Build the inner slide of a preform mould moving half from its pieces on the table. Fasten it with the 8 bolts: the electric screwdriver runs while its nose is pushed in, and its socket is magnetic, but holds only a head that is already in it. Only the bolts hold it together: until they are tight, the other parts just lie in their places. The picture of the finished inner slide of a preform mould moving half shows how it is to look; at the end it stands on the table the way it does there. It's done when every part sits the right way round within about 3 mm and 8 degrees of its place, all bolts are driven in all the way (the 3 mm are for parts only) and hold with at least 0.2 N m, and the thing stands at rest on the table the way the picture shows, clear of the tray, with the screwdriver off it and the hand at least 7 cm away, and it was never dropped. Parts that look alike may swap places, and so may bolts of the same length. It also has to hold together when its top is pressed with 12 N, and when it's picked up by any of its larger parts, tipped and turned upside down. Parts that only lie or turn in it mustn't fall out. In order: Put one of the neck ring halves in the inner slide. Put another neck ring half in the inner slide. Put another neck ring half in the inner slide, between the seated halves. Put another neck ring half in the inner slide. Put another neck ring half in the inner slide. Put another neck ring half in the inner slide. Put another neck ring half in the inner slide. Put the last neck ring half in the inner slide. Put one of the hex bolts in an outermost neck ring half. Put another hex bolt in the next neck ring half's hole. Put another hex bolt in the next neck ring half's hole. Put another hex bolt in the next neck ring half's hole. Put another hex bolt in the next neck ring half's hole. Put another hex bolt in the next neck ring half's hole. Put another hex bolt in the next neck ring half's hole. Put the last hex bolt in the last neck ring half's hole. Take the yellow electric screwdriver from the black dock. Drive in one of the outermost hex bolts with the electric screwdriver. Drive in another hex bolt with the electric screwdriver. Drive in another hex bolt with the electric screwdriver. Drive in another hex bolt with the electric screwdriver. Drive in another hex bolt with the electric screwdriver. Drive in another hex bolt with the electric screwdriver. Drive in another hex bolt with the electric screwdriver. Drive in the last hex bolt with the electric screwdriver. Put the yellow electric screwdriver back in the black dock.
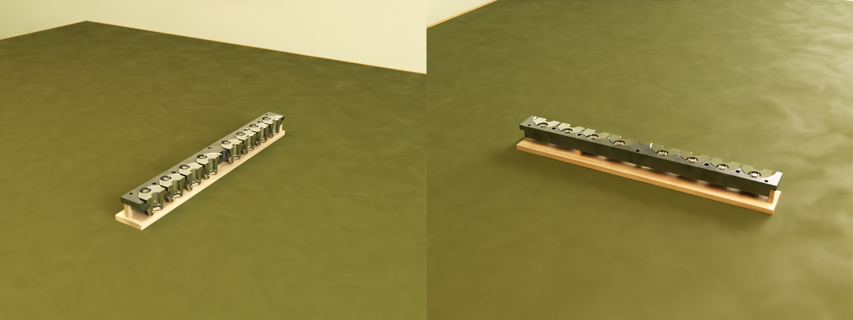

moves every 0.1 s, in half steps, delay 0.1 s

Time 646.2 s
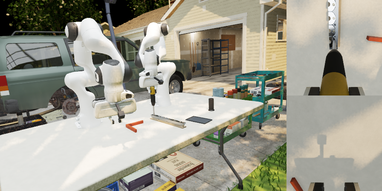C511 R464573481495599513408500461024e420454560 L515560602499600500421500439034e536445699

L500512503
hold
hold
hold
hold
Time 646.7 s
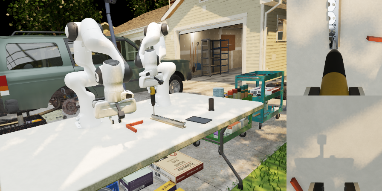C511 R464573481495599512408500461024e420454560 L515560602499600501421500439034e536445699

hold
hold
hold
L500510503
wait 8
Le491502494
hold
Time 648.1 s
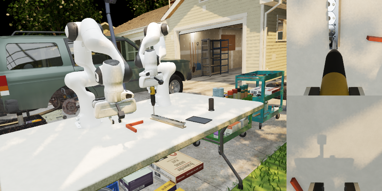C511 R464573481495599513408500461024e420454560 L515560602499600501421500439033e536445699

hold
hold
hold
hold
hold
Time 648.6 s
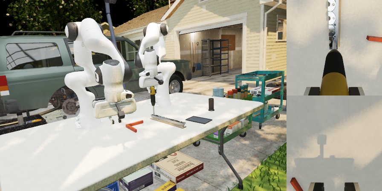C511 R464573481495599513408500461024e420454560 L515560602499600501421500439033e534445699

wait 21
L500502503
L500492503
L501484502
L502480499500500500500
L508478494497500500500
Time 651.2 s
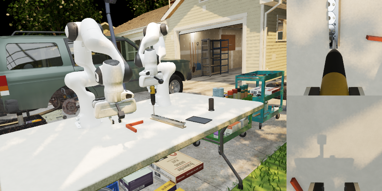C511 R464573481495599513408500461024e420454560 L515559602499600500421499439033e534445701

L515486487494500499500
L521496485493500500500
L521498485493500500500
L516498489494500499500
hold
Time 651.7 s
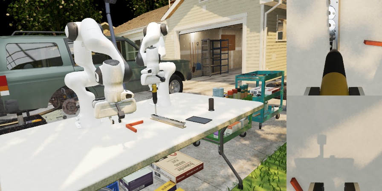C511 R464573481495599513408500461024e420454560 L519557599499600496421497439033e534445702

hold
hold
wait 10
L500500500
L498506501
L500510503497500500500
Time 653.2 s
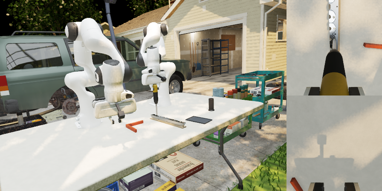C511 R464573481495599513408500461024e420454560 L520557599500600495421496439033e534445702

L500512500
L500510500
L501512502
L501510502
hold
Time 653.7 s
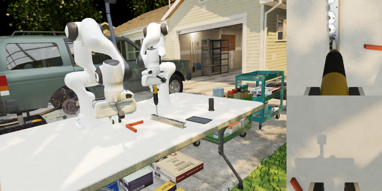C511 R464573481495599512408500461024e420454560 L520559599500600493421496439033e534445701

L498508501
hold
L498508501
L498508501
L500510500
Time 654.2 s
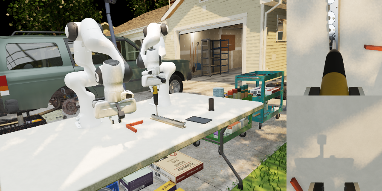C511 R464573481495599512408500461024e420454560 L520559599500600493421496439033e534445700

hold
L502508499501500502500
L503508500
L502508503
hold
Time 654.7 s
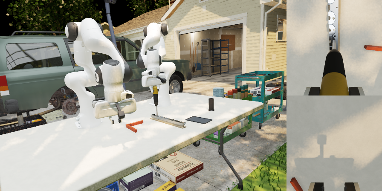C511 R464573481495599512408500461024e420454560 L520560598500600494421496439033e535445699

L501510504
L499510506
L500510503
L499510498506500501500
L500510493
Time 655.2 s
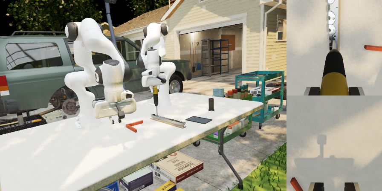C511 R464573481495599512408500461024e420454560 L520560599500600493421496439033e535445700

L501510492508500501500
L501510492507500503500
L501510492507500503500
L501510494
hold
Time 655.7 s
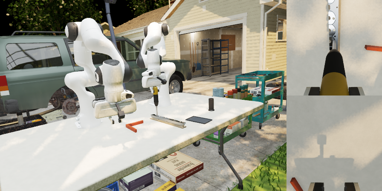C511 R464573481495599512408500461024e420454560 L520560596500600499421499439033e536446695

L501510502501500502500
L500510500
hold
hold
L500512503
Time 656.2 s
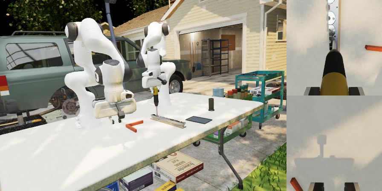C511 R464573481495599512408500461024e420454560 L520560595500600500421500439033e536446694

hold
hold
L501510502
hold
hold
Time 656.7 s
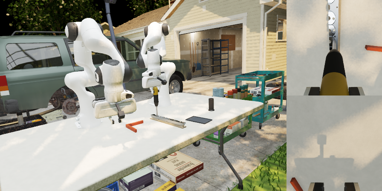C511 R464573481495599512408500461024e420454560 L520560595500600500421500439033e536446694

L500510503
hold
hold
hold
hold
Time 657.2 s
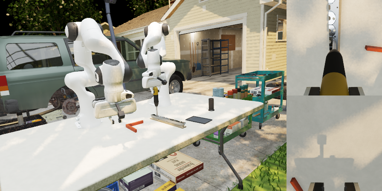C511 R464573481495599513408500461024e420454560 L520560595500600500421500438033e536446694

hold
L500512503
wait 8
L500508503
L500498503
L501488502
L503482500
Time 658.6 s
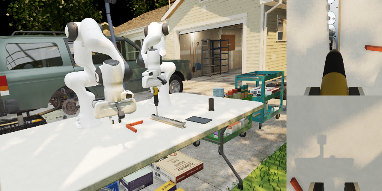C511 R464573481495599513408500461024e420454560 L520559596500600500421500439033e536446694

L505480497
L513482491500500503500
L523494484499500506500
L528498480499500506500
L528498480499500506500
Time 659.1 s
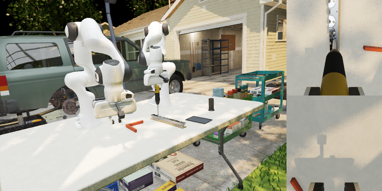C511 R464573481495599513408500461024e420454560 L524557593497600500421497439033e536445695

L523496481498500504500
L518496485498498504500
L511498492
hold
hold
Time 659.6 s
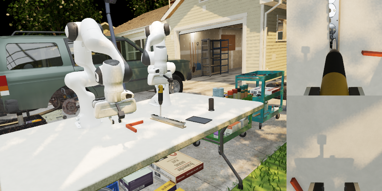C511 R464573481495599512408500461024e420454560 L529557590493600499421494439033e538446692

hold
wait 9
L499502498
L499508498
L499512498
L500512500
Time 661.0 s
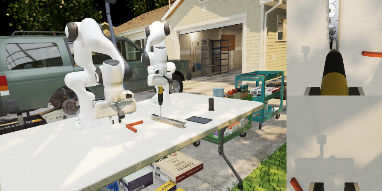C511 R464573481495599513408500461024e420454560 L528558590494600499421494439033e538446691

L500514500
hold
hold
hold
L500508503
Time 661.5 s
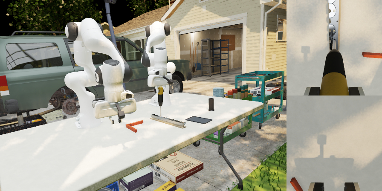C511 R464573481495599512408500461024e420454560 L528559589494600499421494439033e539446690

hold
L498510504
hold
L498510501
L497510500
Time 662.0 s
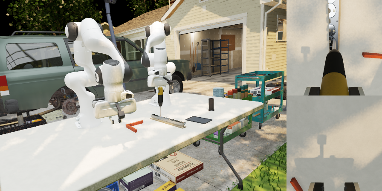C511 R464573481495599512408500461024e420454560 L528560590494600498421494439033e538446690

L499510498
L500510500
L503510500
L503512500
L502512503
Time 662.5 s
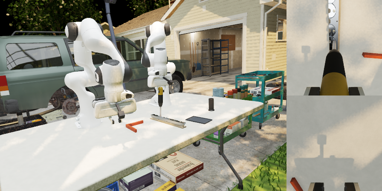C511 R464573481495599512408500461024e420454560 L528560589493600499421494439033e539446689

L501510504
L498510504499502498500
L493510500499502496500
L490510500501500494500
L489510498501500494500
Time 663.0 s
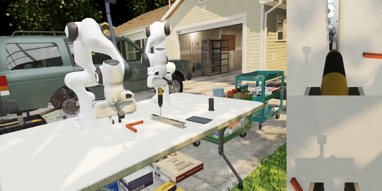C511 R464573481495599512408500461024e420454560 L527560589495600499421496439033e539446689

L490510500501500494500
L490510500501500494500
hold
L498512501
hold
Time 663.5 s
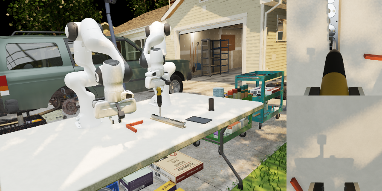C511 R464573481495599512408500461024e420454560 L525560589500600500421500439033e538446688

L500510503
hold
hold
hold
hold
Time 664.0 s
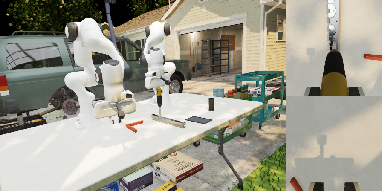C511 R464573481495599513408500461024e420454560 L525560589500600500421500439033e538446688

L500510500
hold
L500510503
L500510503
hold
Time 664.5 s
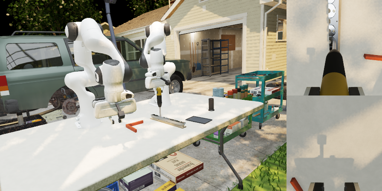C511 R464573481495599512408500461024e420454560 L525560589500600500421500439033e538446688

L500512503
hold
hold
hold
hold
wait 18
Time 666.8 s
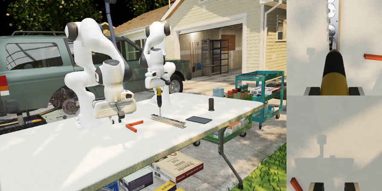C511 R464573481495599512408500461024e420454560 L525560589500600500421500439033e538446688

hold
hold
hold
hold
hold
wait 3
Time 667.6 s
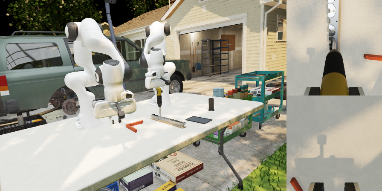C511 R464573481495599512408500461024e420454560 L525560589500600500421500439033e538446688

hold
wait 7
L501510502
L500502503
L500490503
L500482500
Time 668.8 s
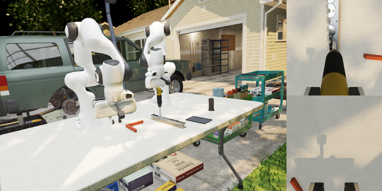C511 R464573481495599513408500461024e420454560 L525560589500600500421500439033e538446688

L502480499
L508480494500500503500
L516490491497500502500
L522496489495500503500
L522498487494500502500
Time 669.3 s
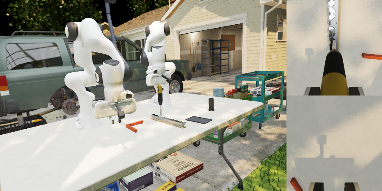C511 R464573481495599513408500461024e420454560 L528557588498600499421498439033e538446690

L522496487494500502500
L519498489496500501500
hold
L503498498
hold
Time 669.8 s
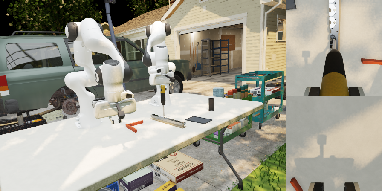C511 R464573481495599513408500461024e420454560 L532556585497600495421495439033e539446689

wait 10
L500502500
L500506500
L500512500
L500512500498500501500
L500512500
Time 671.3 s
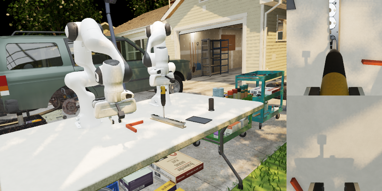C511 R464573481495599513408500461024e420454560 L532558585497600495421494439033e539446688

L501512502
hold
L500510500
L498508501
L497508502
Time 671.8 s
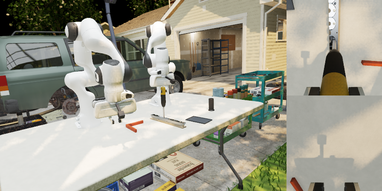C511 R464573481495599513408500461024e420454560 L532559585496600494421494439033e540446688

hold
L498510501
L500510500
L499510498
L502510499
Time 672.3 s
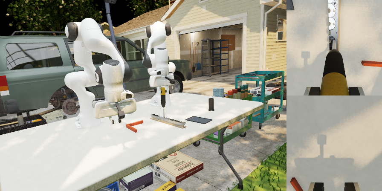C511 R464573481495599512408500461024e420454560 L532560585497600494421494439033e540446687

hold
hold
L502508503500500500500
L501510504
hold
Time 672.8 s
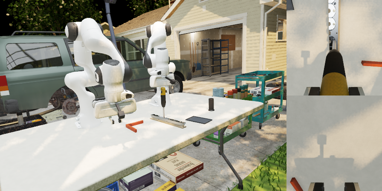C511 R464573481495599512408500461024e420454560 L532560584496600494421494439033e540446687

L500512503
L497512500504500499500
L497510495506500498500
L494512492508500497500
L494512492506500498500
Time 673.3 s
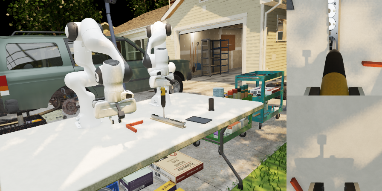C511 R464573481495599512408500461024e420454560 L532560583497600497421496439033e540447686

L495512493506500498500
L497512495
hold
hold
hold
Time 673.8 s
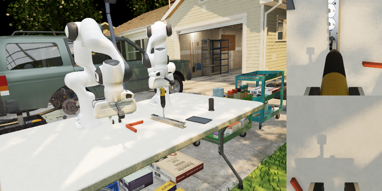C511 R464573481495599512408500461024e420454560 L531560582499600501421500439033e541447682

hold
hold
hold
hold
hold
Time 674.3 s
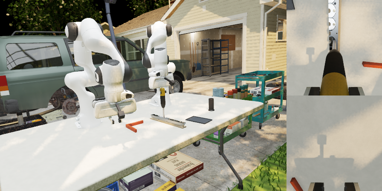C511 R464573481495599512408500461024e420454560 L531560582499600500421500439033e541447682

hold
L500510503
hold
L498510501
hold
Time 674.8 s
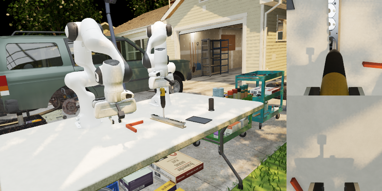C511 R464573481495599513408500461024e420454560 L531560582499600500421500439033e541447682

hold
L500512503
hold
L500510503
hold
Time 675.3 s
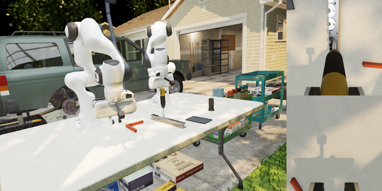C511 R464573481495599512408500461024e420454560 L531560582499600500421500439033e541447682

hold
hold
hold
hold
hold
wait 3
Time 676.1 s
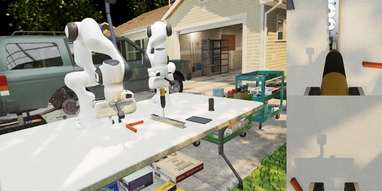C511 R464573481495599512408500461024e420454560 L531560582499600500421500439033e541447682

L498506501
L498496501
L500486500
L502482499
L505478494500500500500
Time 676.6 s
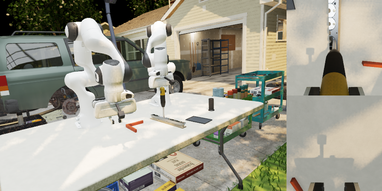C511 R464573481495599513408500461024e420454560 L531559582499600500421499439033e541447683

L511482485499500498500
L518492477496500498500
L523498474495500496500
L522498472495500496500
L519496475495500496500
